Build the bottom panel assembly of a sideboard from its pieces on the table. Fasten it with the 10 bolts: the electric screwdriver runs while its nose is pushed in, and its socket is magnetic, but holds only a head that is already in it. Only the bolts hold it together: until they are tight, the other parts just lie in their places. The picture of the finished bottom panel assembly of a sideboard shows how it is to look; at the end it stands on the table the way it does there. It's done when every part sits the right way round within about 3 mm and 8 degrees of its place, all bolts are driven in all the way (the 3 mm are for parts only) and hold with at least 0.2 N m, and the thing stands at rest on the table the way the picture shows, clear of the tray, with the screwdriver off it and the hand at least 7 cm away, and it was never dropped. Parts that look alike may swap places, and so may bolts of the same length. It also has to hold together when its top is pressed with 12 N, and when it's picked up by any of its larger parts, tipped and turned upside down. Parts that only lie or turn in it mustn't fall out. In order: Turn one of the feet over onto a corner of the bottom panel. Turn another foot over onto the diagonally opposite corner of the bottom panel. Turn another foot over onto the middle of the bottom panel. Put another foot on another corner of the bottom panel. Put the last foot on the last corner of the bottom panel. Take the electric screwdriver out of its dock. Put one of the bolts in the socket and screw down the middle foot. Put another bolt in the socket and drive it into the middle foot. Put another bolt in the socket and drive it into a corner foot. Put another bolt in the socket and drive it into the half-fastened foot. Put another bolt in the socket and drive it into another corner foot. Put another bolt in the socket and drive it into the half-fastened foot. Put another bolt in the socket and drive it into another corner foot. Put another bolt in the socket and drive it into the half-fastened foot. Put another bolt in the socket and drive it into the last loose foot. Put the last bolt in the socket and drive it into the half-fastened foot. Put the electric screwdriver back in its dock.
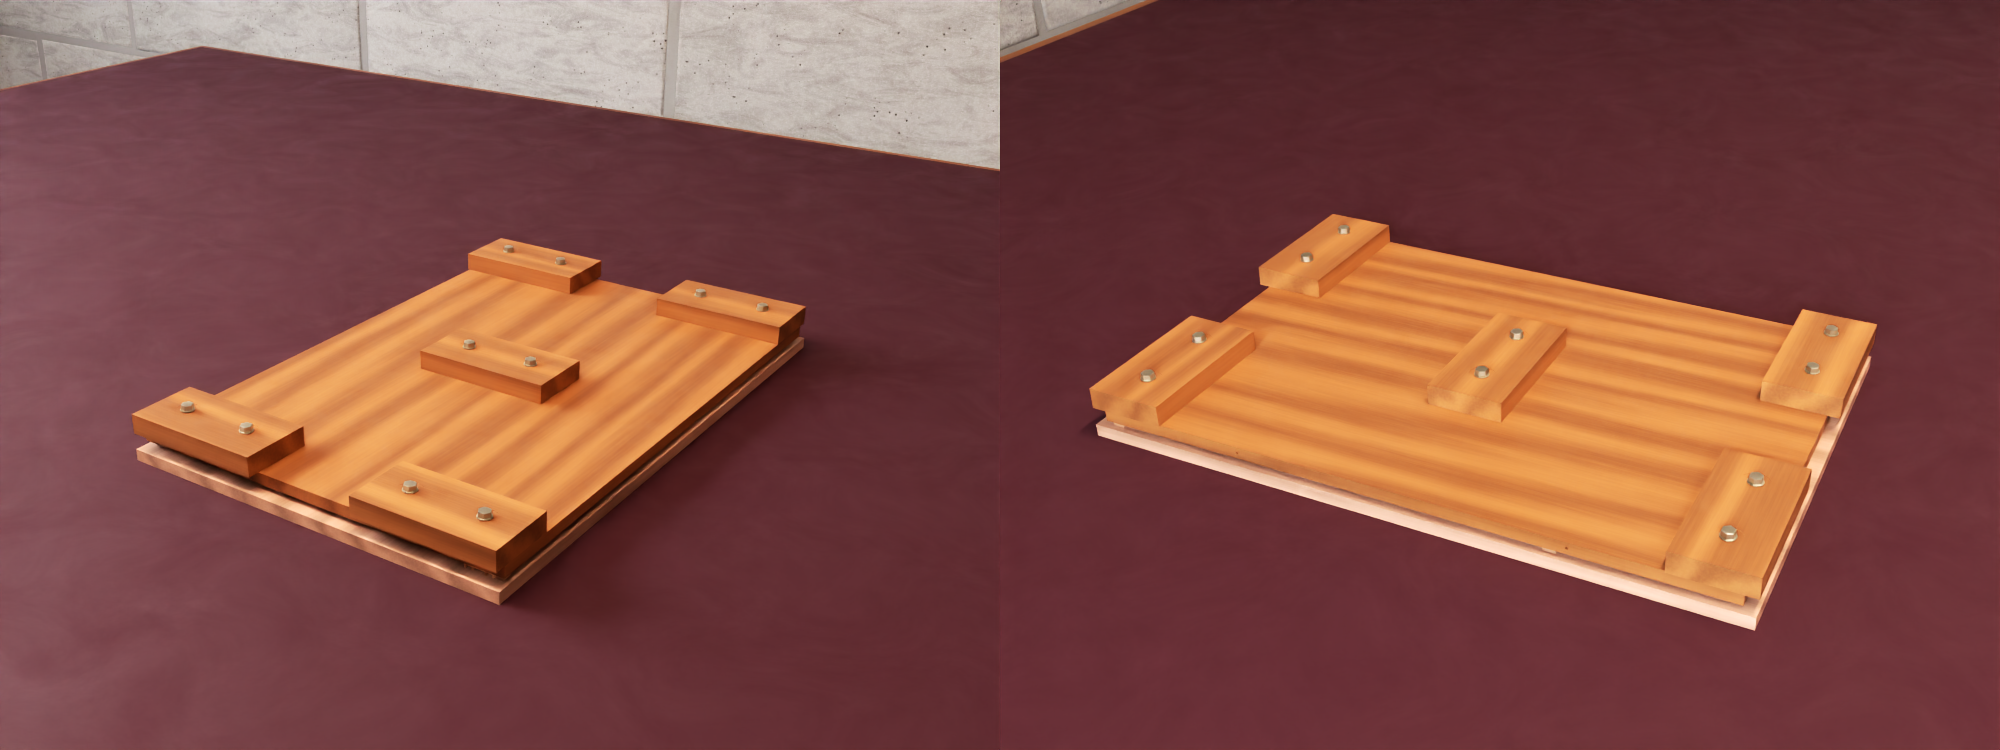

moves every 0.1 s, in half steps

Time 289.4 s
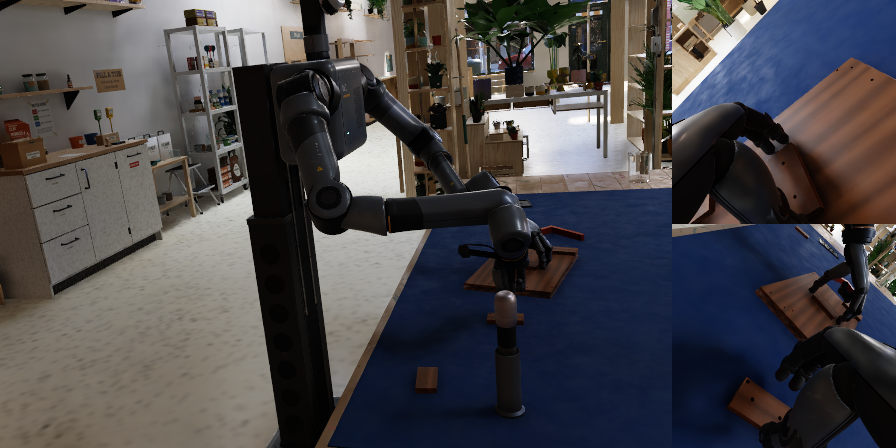C514 R578632553501600500529500596045t517516624i526578624m506578625r487540567e490569551 L608634623500600501416499555085t516504623i528403625m506403625r487460567e562564721

hold
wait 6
Lt500496500i500503500m500503500
L498500501t500494500i499505500m500505500
Lt500494500i499505500
Lt500494500i499505500m500505500
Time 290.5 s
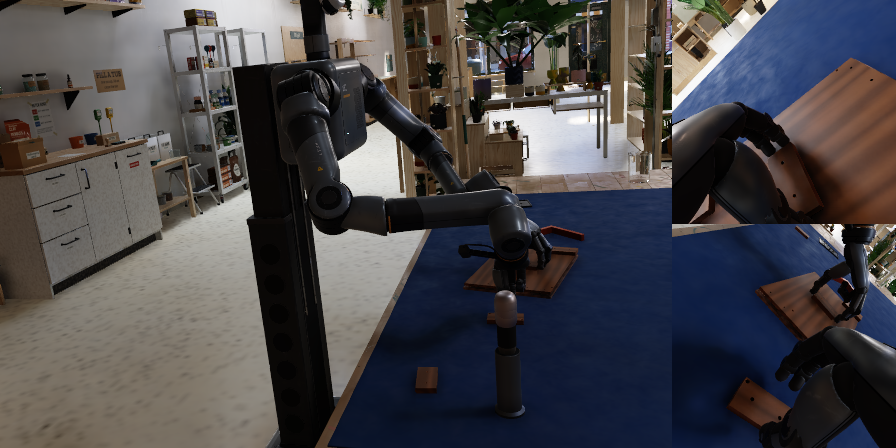C514 R578632553501600500529500596045t517516624i526578624m506578625r487540567e490569551 L608634623499600501416499555075t517499623i528408625m506407624r487460567e562564721

Lt500499500i499505500m500505500
Li500501500m500505500
Lt500497500i500501500m500501500
L501502502t501491501i500502500m500501500r500500499
Lt501487501i500505501m500503500r500500497
Lt501486501i500506501m500504500
